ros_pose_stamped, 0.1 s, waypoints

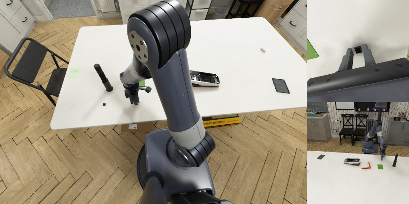R 367 222 20, 0 0 -100, -99 -11 0, 26. Base. Camera 5 148 676, 46 -5 -88, -10 -100 0
pose: {position: {x: 0.3672, y: 0.2220, z: 0.0196}, orientation: {x: -0.746, y: 0.666, z: 0.001, w: 0.002}}
gripper: {position: 0.0261}
base: {forward: 0.0000, left: 0.0000, turn_left: 0.000}

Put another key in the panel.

pose: {position: {x: 0.3667, y: 0.2222, z: 0.0197}, orientation: {x: -0.746, y: 0.665, z: -0.001, w: 0.002}}
gripper: {position: 0.0231}
base: {forward: -0.0002, left: 0.0006, turn_left: 0.000}
